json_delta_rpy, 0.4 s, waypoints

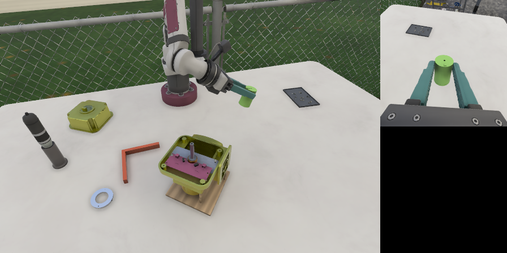R 352 160 208, -6 84 -54, 100 6 -1, 35. Camera 866 -125 561, -74 15 -65, 22 97 -4

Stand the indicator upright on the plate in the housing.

{"arm": {"position": {"x": 71.0, "y": -65.1, "z": 30.7}, "rotation": {"roll": 9.6, "pitch": -1.0, "yaw": -33.3}, "grip": 0.37}}
